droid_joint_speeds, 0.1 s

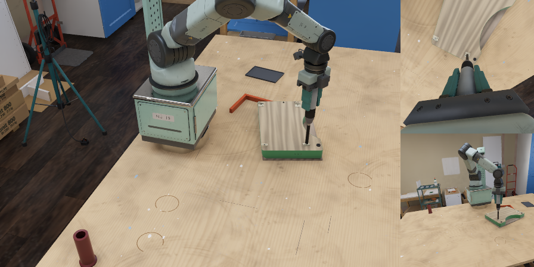R joints 35 48 58 112 -52 52 85, 443 25 967, 0 0 -100, 57 82 0, 32. Camera 557 -1236 1749, -30 76 -58, 94 34 -5

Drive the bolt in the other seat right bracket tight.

[0.05, -0.07, 0.07, -0.02, 0.10, 0.07, -0.07, 0.76]
